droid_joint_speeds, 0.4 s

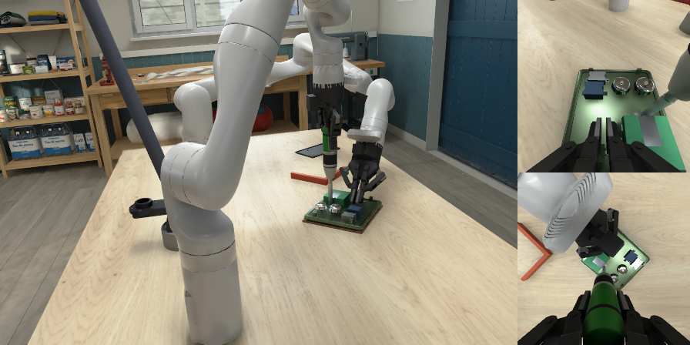R joints 39 34 -17 82 11 65 -59, 394 64 957, 1 0 -100, 0 -100 0, 37. L joints -18 78 -65 83 25 60 93, 462 47 801, -44 -53 -73, -77 64 0, 6. Camera 71 -945 1265, 12 93 -34, 99 -16 -7

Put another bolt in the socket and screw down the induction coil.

[0.00, -0.03, 0.00, -0.04, -0.01, 0.06, 0.01, 0.67, 0.00, 0.00, 0.00, 0.00, 0.00, 0.00, 0.00, 0.91]
